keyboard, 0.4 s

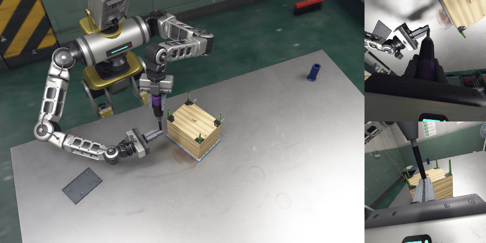R -105 1185 769, 85 1 53, 53 0 -85, 3. L -100 1009 767, -3 95 -31, 99 -1 -12, 34. Base. Camera 2148, -1 82 57, 100 1 0

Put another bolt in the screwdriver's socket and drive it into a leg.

R> f7 z15 L> x10
